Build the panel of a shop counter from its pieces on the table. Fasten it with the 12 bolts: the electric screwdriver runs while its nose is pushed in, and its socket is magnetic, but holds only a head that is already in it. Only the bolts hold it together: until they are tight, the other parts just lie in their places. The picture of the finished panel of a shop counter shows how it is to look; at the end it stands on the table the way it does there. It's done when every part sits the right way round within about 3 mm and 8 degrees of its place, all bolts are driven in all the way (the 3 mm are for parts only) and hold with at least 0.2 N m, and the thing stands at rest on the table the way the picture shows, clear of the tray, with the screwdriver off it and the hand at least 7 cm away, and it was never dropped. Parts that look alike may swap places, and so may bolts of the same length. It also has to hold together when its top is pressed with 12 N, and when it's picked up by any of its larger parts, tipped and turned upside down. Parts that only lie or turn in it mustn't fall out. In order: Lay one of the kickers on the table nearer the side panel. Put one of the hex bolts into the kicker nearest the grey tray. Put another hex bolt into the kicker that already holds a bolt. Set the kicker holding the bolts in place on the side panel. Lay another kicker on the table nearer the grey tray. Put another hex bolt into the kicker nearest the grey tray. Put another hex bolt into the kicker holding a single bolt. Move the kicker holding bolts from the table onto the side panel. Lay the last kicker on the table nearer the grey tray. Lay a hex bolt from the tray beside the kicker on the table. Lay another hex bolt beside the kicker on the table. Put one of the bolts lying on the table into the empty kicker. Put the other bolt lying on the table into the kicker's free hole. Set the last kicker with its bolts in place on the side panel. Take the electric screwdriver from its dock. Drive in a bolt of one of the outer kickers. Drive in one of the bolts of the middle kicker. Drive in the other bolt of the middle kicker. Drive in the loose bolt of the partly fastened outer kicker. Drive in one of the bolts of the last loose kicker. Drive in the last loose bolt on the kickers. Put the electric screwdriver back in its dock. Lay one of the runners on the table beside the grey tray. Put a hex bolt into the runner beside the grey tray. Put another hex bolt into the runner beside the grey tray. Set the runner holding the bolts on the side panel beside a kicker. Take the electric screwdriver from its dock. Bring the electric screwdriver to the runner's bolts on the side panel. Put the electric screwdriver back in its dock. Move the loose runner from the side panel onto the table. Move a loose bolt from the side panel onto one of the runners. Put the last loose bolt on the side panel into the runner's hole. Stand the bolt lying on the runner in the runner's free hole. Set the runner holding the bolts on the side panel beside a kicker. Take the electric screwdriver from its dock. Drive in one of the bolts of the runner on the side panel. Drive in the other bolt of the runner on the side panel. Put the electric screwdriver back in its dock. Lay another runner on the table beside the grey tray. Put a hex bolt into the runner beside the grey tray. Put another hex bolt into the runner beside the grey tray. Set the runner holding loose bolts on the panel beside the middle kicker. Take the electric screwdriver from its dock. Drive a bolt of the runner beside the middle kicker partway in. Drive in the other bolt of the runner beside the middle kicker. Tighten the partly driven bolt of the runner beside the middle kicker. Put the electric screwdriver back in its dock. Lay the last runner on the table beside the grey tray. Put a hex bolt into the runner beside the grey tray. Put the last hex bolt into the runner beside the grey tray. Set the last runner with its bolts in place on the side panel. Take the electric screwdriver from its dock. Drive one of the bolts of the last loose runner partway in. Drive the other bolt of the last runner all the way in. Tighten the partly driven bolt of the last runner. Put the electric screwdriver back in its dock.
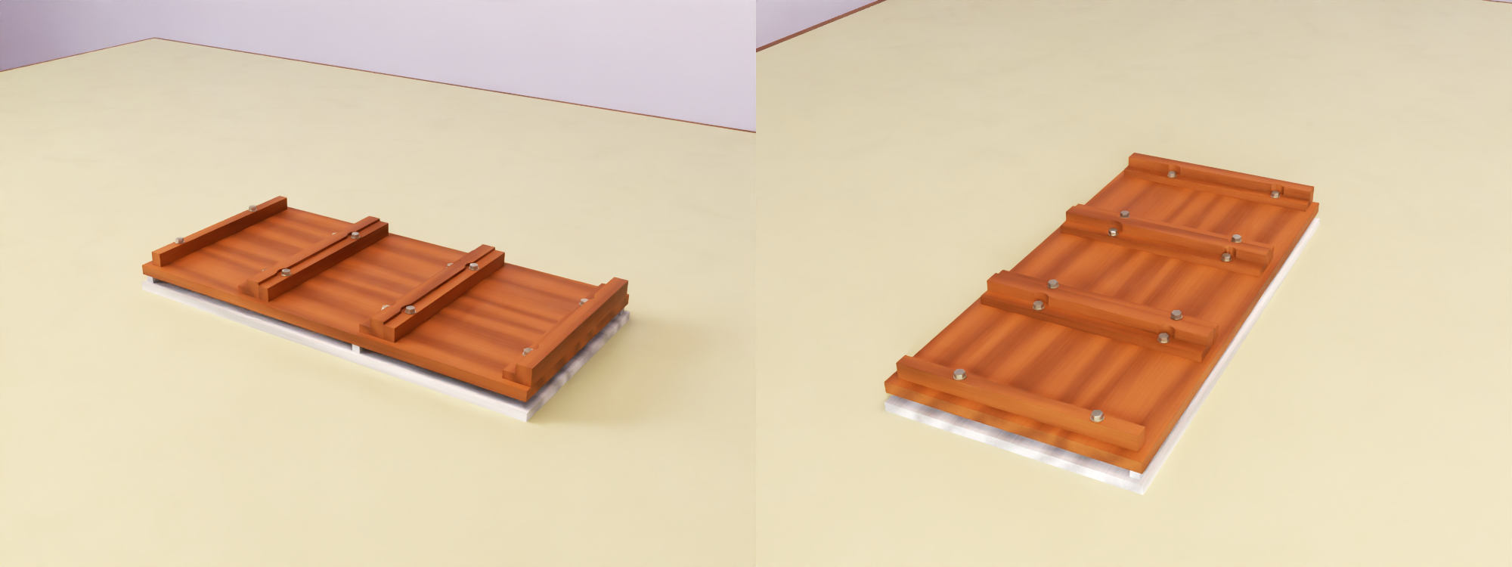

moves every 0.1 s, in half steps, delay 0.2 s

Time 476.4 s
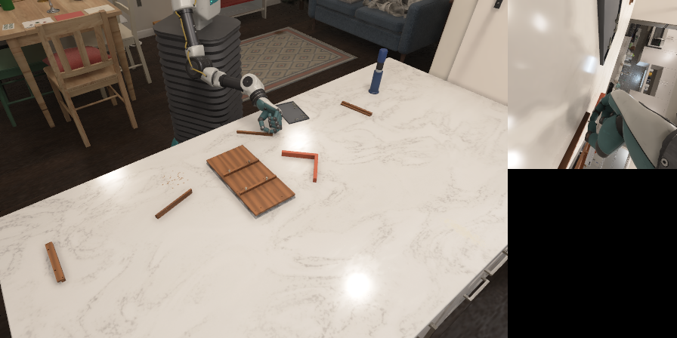C542 R511704528483550415599506484000t518539606i519552608m506543571r490540564l479540558e434679621

R498498505
hold
R498500501
hold
hold
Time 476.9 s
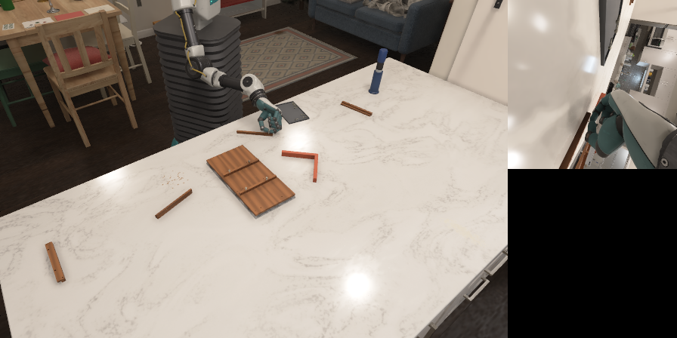C542 R511705528483550415599506484000t518539606i519552608m506543571r490540564l479540558e434679622

hold
hold
hold
hold
hold
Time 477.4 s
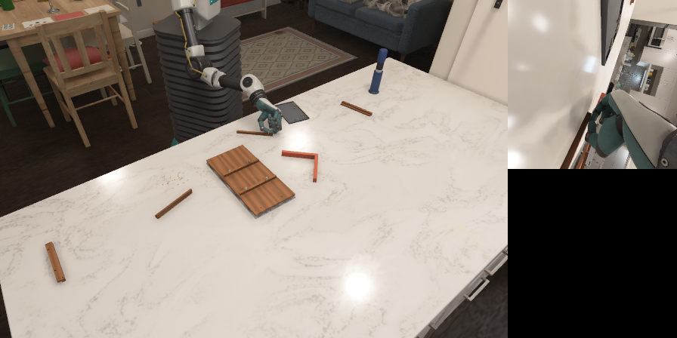C542 R511705528483550415599506484000t518539606i519552608m506543571r490540564l479540558e434679621

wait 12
R499492503
R500488504
R503482505501504497500
R507478510506508495500
R513474518510514489500
R516476526515518484500
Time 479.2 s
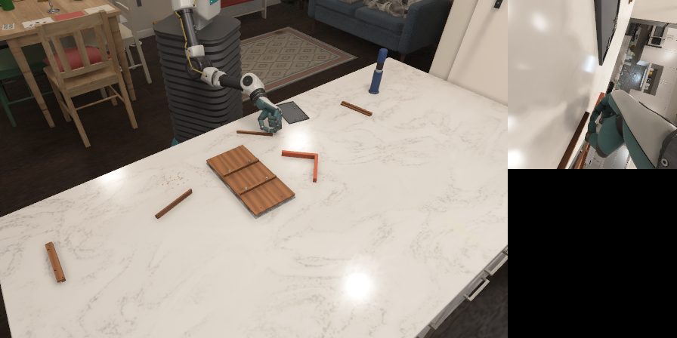C542 R511703529482551416598505482000t518539606i519552608m506543571r490540564l479540558e435679622

R521482530518524481500
R523484531520526477500
R525490535520528477500
R525492535520528477500
R525494535520528477500
